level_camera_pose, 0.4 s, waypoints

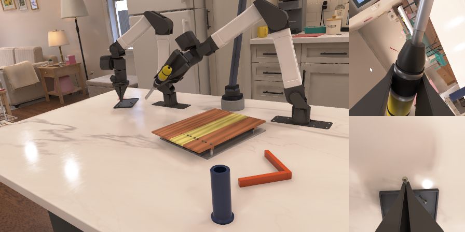R -292 364 1369, -7 99 -11, -99 -8 -7, 2. L -75 218 1053, -65 17 -74, 56 76 -32, 31. Camera 411, -3 32 95, 100 10 0
R427591592493599489401492493002 L481554513435517426556576468031

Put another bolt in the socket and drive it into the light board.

R439587561494592461411477461000 L481554513435517426556576468026
